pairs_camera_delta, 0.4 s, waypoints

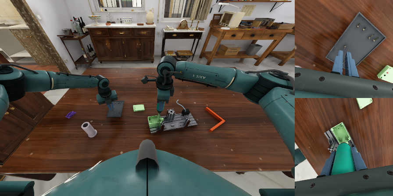R 68 35 498, -1 70 71, 9 -71 70, 36. L -242 64 662, -1 71 71, 91 -29 30, 8. Base. Head 0 45. Camera 556, 0 -71 -71

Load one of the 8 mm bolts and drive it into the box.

R: position x=+0 y=+2 z=+1 grip=-36 | L: position x=+0 y=+0 z=+0 grip=+1
